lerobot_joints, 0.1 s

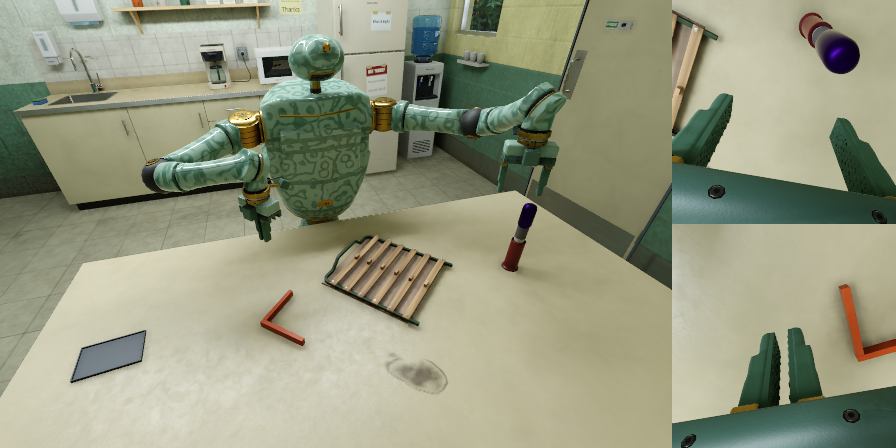R joints 86 55 -70 123 -138 125 -108, 430 -233 172, -1 0 -100, 77 64 0, 9. L joints 99 50 -59 68 135 -147 39, 586 429 289, 6 0 -100, 55 83 3, 80. Torso joints 256. Base. Camera 1192 -208 692, -81 19 -55, 25 97 -3
{"right_j1.pos": 86.0, "right_j2.pos": 54.7, "right_j3.pos": -70.4, "right_j4.pos": 122.6, "right_j5.pos": -137.6, "right_j6.pos": 125.2, "right_j7.pos": -107.9, "right_grip.pos": 8, "left_j1.pos": 98.7, "left_j2.pos": 50.1, "left_j3.pos": -59.1, "left_j4.pos": 67.6, "left_j5.pos": 135.3, "left_j6.pos": -146.7, "left_j7.pos": 39.5, "left_grip.pos": 72, "t1.pos": 255.9, "forward.pos": 0.0, "left.pos": 0.0, "turn_left.pos": 0.0}

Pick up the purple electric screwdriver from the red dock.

{"right_j1.pos": 85.6, "right_j2.pos": 54.6, "right_j3.pos": -70.6, "right_j4.pos": 122.2, "right_j5.pos": -137.7, "right_j6.pos": 124.9, "right_j7.pos": -108.0, "right_grip.pos": 8, "left_j1.pos": 100.0, "left_j2.pos": 54.4, "left_j3.pos": -62.0, "left_j4.pos": 64.1, "left_j5.pos": 135.6, "left_j6.pos": -146.1, "left_j7.pos": 19.1, "left_grip.pos": 72, "t1.pos": 257.9, "forward.pos": 0.0, "left.pos": 0.0, "turn_left.pos": 0.0}
